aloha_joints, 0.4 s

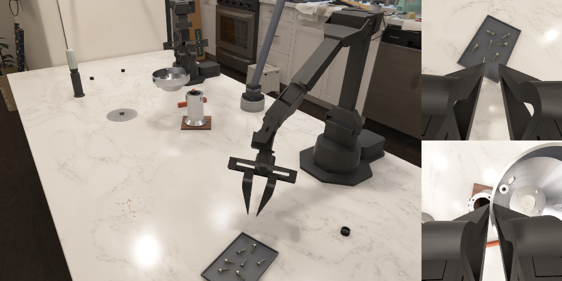R joints 62 23 63 4 80 -12, 296 -4 208, 6 26 -96, 96 -29 -1, 4. L joints -2 1 131 -63 25 94, 458 564 79, 54 40 -74, 66 -75 7, 17. Camera 831 974 565, -47 -73 -49, -84 54 0
[-0.040, 0.010, 2.279, -1.107, 0.441, 1.637, 0.26, 1.077, 0.399, 1.094, 0.065, 1.391, -0.202, 0.06]

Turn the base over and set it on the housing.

[-0.111, 0.135, 2.251, -1.216, 0.415, 1.690, 0.26, 1.079, 0.403, 1.096, 0.059, 1.396, -0.203, 0.00]
